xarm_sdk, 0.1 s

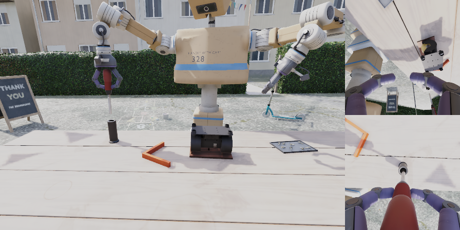R 448 -421 251, 1 0 -100, 18 -98 0, 23, tips 0 -21 129, 0 19 130. L 371 226 237, -14 -52 -84, 97 -26 0, 24, tips 0 21 130, 0 -20 131. Base. Camera 1163 48 366, -93 -23 -28, -24 97 -2
right.set_servo_cartesian([447.7, -420.8, 250.9, 179.9, -0.3, 10.2])
right.set_gripper_position(158)
right.move_thumb(0.0, -20.7, 129.5)
right.move_index(0.0, 19.3, 130.3)
left.set_servo_cartesian([370.6, 225.7, 237.5, -179.7, 32.9, 75.3])
left.set_gripper_position(163)
left.move_thumb(0.0, 20.8, 130.2)
left.move_index(0.0, -19.9, 130.6)
base.move(0.0, 0.0, 0.0)

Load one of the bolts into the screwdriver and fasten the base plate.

right.set_servo_cartesian([447.1, -420.5, 264.6, 179.9, 0.0, 10.1])
right.set_gripper_position(60)
right.move_thumb(0.0, -7.4, 122.1)
right.move_index(0.0, -1.8, 117.7)
left.set_servo_cartesian([370.6, 225.7, 237.5, -179.6, 32.9, 75.3])
left.set_gripper_position(160)
left.move_thumb(0.0, 20.7, 130.2)
left.move_index(0.0, -19.7, 130.5)
base.move(0.0, -0.1, 0.0)
